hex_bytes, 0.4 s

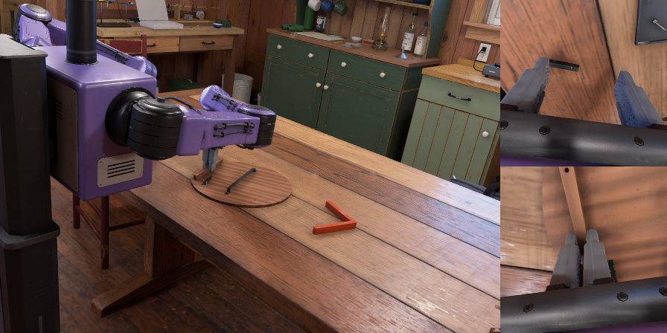R -56 609 1434, 0 100 -1, 92 0 -40, 10. L -292 566 1515, 0 100 -1, 96 0 29, 75. Base. Camera 639, 5 38 92, 99 -12 0

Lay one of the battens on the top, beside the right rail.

80C809824800800800FFF800800800800800800326800800800
